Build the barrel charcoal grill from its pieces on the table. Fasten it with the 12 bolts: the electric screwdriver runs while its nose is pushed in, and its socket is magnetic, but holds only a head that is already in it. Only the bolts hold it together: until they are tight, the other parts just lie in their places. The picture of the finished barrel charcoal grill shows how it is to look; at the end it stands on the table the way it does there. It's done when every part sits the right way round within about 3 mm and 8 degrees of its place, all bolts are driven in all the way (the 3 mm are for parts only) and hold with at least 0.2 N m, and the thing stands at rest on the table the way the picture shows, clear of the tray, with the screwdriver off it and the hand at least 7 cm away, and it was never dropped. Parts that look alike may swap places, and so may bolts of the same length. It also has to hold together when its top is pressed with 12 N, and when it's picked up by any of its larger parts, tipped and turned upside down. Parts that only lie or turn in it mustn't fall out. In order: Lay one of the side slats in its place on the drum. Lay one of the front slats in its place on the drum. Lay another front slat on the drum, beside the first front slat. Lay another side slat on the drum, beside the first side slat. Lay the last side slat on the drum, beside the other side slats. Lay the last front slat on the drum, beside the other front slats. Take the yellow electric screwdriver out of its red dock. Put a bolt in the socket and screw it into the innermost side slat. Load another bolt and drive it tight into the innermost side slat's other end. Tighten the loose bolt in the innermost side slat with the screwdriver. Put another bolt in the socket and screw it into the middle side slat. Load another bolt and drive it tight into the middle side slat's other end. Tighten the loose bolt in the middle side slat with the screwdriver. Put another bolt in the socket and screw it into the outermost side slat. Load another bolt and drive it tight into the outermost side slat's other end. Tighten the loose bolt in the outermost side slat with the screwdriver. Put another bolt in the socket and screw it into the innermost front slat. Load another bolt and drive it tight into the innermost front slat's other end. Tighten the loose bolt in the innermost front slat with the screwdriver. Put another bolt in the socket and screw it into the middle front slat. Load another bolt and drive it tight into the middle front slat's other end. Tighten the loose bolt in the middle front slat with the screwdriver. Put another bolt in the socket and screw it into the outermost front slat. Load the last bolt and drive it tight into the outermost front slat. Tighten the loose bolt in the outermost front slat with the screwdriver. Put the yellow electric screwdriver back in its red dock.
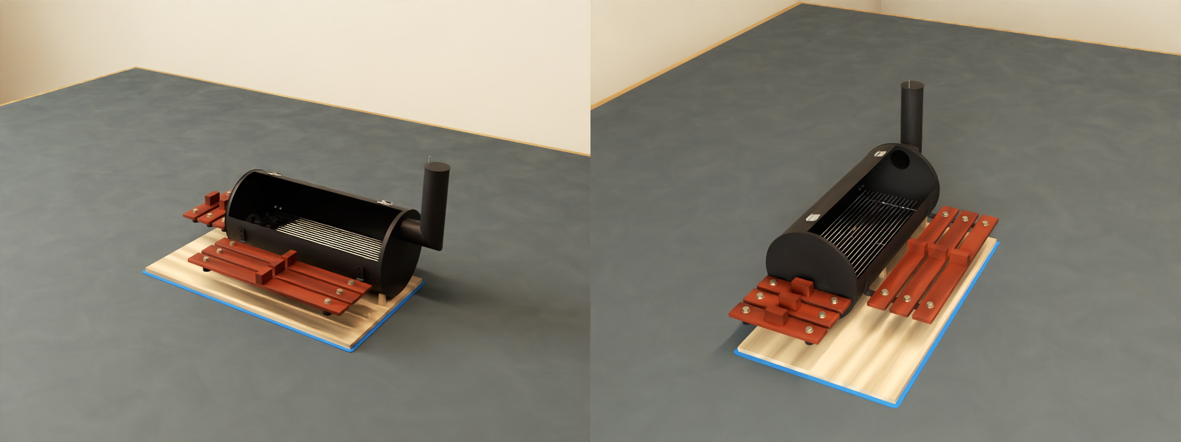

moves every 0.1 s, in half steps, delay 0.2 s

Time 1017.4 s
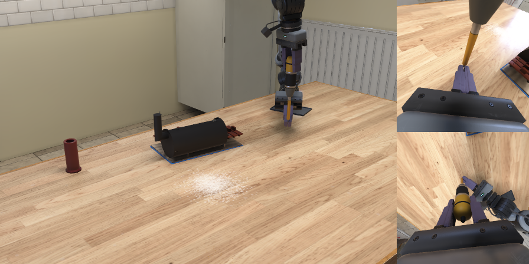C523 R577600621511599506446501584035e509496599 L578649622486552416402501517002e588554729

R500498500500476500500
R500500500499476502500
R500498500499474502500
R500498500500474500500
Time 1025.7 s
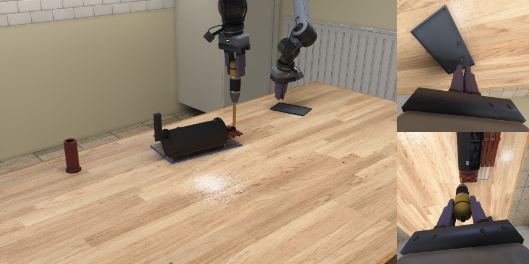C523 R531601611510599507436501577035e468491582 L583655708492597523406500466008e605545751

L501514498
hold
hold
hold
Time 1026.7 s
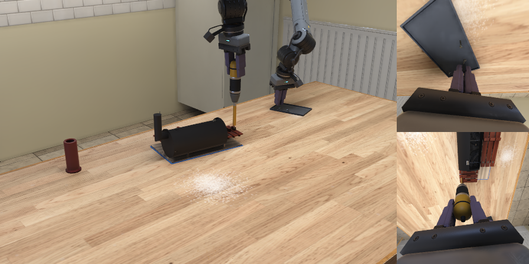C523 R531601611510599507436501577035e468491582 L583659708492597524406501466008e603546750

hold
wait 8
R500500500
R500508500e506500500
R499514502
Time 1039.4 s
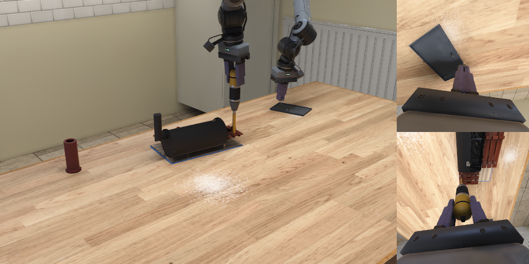C523 R530608611510599507436501577035e470495583 L582651689490599498404490476002e607544753

L493506403446516500500
L492506406447516498500
L493502407447516498500
L495498408446514496500
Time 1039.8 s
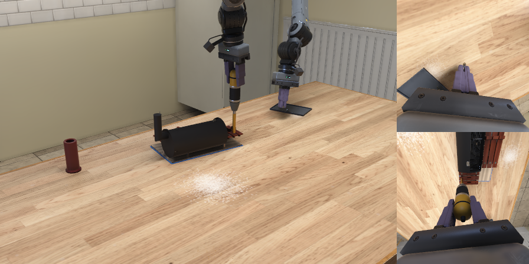C523 R530608611510599507436501577035e470495583 L581653670488593466402484491002e607544754

R500506500 L495496410446514494500
L492496411447512492500
L492492411446510490500
L493490409446510490500
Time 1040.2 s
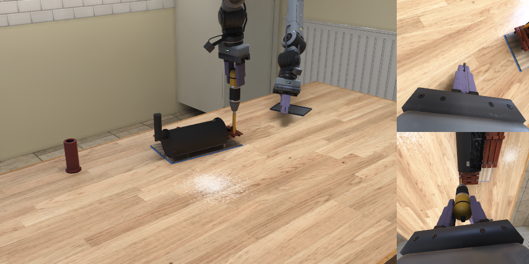C523 R531609611510599507436501577035e470495583 L579652650486574434401487507002e601548750

L492490406452508490500
R498504499 L491488402459506490500
L493490420472504493500
L496494445488502497500
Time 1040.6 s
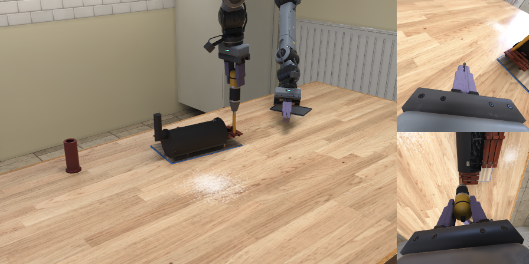C523 R530609611510599507436501577035e470495583 L578650629485547413401499516002e589555736

L499498474
R499506502 L499498491
hold
hold
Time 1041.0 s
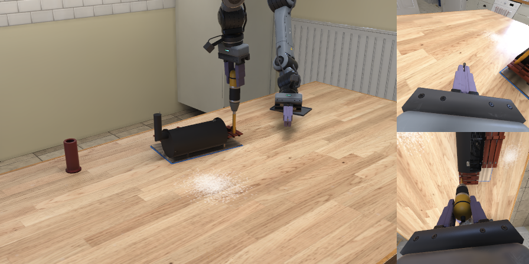C523 R530609611510599507436501577035e470496583 L577649621485543411401501517002e585555728

hold
hold
R500502500
R500500500
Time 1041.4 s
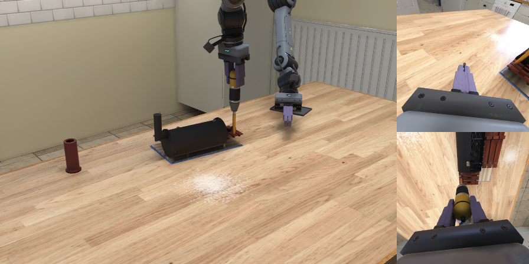C523 R530609611510599507436501577035e470496583 L577649621485543411401501517002e585555728

R500498500
hold
R500500500
hold
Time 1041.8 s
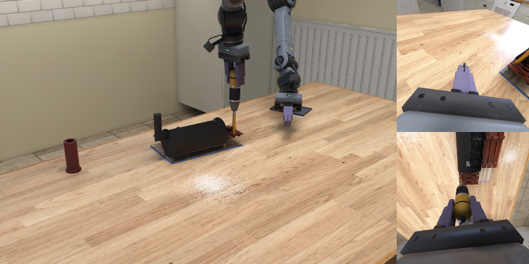C523 R530608611510599507436501577035e470495583 L577649621485543411401501517002e585555728

hold
hold
hold
hold
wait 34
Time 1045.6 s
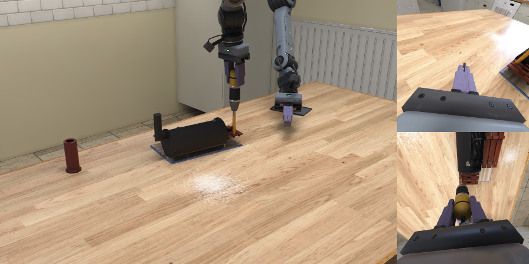C523 R530608611510599507436501577035e470495583 L577649621485543411401501517002e585555728

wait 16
R500498500
R500494500
R500482500
R503464499e500476496
R521452502500504500500 Le492500499
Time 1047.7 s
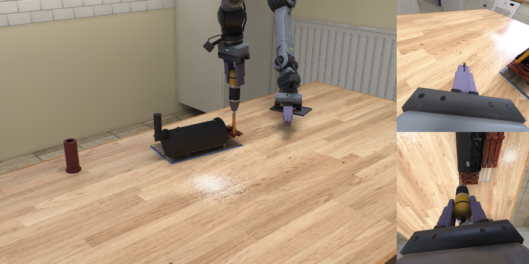C523 R530606611510599507436501577035e469495583 L577649621485543411401501517002e585555728

R551450507500516500500
R578458515500526500500
R591472519500534500500
R598476519500538500500
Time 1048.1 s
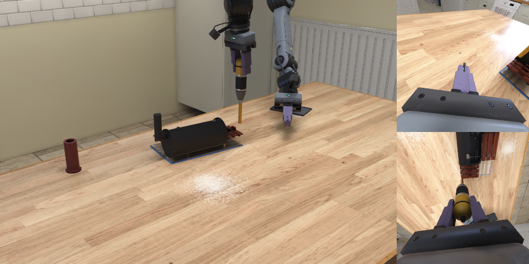C523 R543597614511599505448501585035e476490583 L577649621485543411401501517002e584555728

R598474519500540500500
R596468518500540500500e579496529
R594464518501538498500
R585474514499532497500
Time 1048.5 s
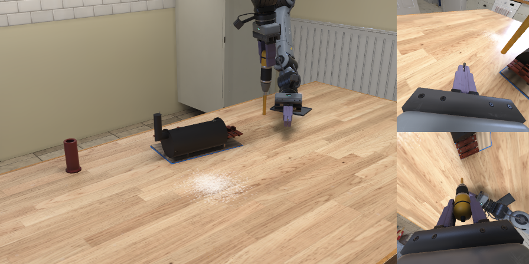C523 R562592618511599503473500596035e494492589 L577649621485543411401501517002e584555728

R569502510498522499500
R546524507500514500500
R520530504
R503524499
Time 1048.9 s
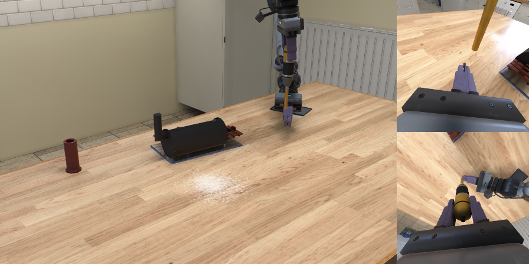C523 R577592621512599501491501600035e506494597 L577649621485543411401501517002e584556729

R499514497
R501506498
hold
R500498500
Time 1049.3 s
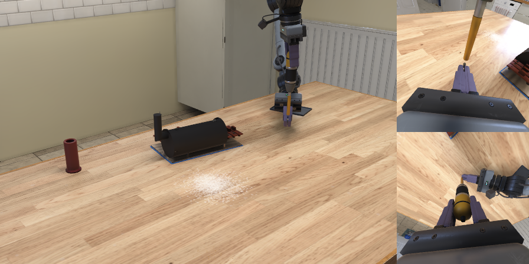C523 R578596621512599500492501600035e507496598 L577649621485543411401501517002e584556729

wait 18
R500498500
R500504500
R498510499
R498510499
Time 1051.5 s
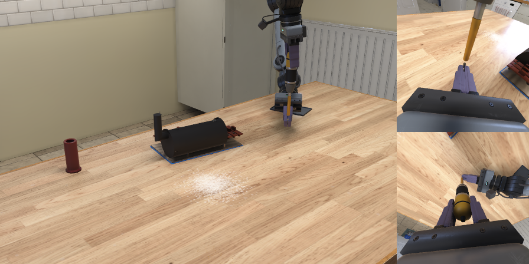C523 R577596621512599500492501600035e507497598 L577649621485543411401501517002e584556729

R501508498
R500506500
R500504500
Re504494501
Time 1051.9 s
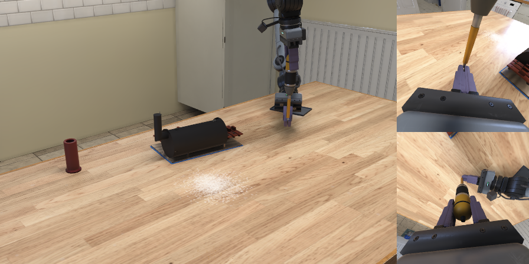C523 R577599621512599500492501600035e507498598 L577649621485543411401501517002e584556729

R500500500
R503500499
R502502501 L500498500
hold
